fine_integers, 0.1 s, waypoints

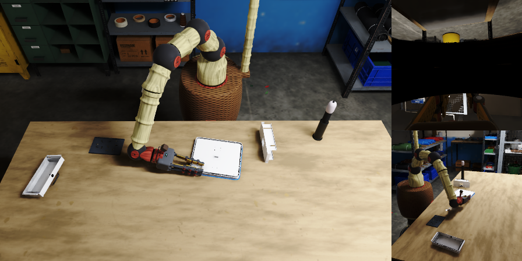R 616 -73 792, 17 96 -21, -99 17 0, 30. Base. Camera 1374 -85 1893, -66 0 -75, 0 100 0
61587,-7310,79194,-12194,14555,9903,3021,0,0,0

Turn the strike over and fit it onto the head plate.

61589,-7302,79186,-12204,14563,9903,0,-4,-52,-1
